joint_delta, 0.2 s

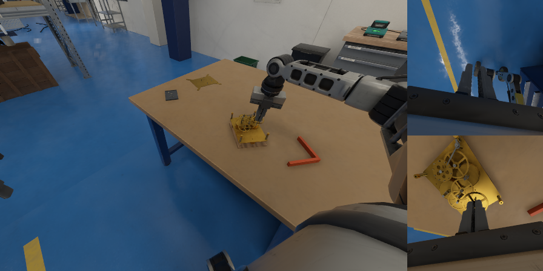R joints 66 68 -68 81 82 -84 53, 467 -446 120, 5 3 -100, -66 -74 -6, 3. L joints 62 59 -51 107 80 -108 41, 420 300 198, 0 1 -100, -1 -100 -1, 12. Torso joints 394. Base. Head -25 45. Camera 114 -34 510, 64 -30 -71, -42 -91 0

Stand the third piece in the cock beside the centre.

R500499500499500500500502 B500500500 E501500
